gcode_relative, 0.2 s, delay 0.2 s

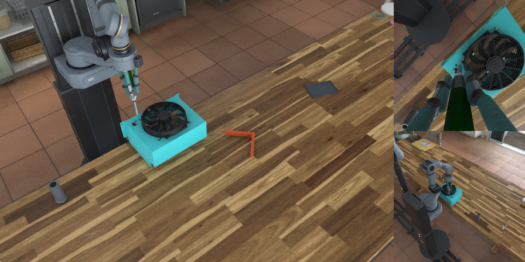R 383 57 291, 1 1 -100, 1 100 1, 28. Base. Camera 1434 -365 1205, -57 39 -72, 60 80 -4

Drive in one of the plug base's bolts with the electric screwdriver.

G91 G1 X2.7 Y-10.9 Z-9.4 A-0.1 B0.3 C-3.5 S1.3
